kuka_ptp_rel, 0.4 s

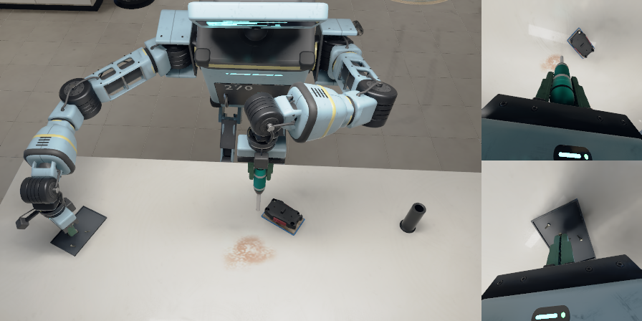R joints 107 57 -82 59 -92 83 36, 582 -527 39, 1 4 -100, -58 -82 -4, 2. L joints 135 13 -82 79 101 -103 69, 528 28 284, 1 0 -100, 0 100 0, 32. Torso joints 358. Base. Camera 1127 16 1073, -63 -4 -78, -6 100 0

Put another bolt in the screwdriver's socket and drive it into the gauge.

R: PTP_REL {A1 0.91, A2 2.59, A3 2.47, A4 8.11, A5 11.12, A6 1.80, A7 -13.20}
R: GRIP(0.1)
L: PTP_REL {A1 0.08, A2 -0.01, A3 0.04, A4 -0.04, A5 0.03, A6 -0.06, A7 -0.01}
L: GRIP(0.2)
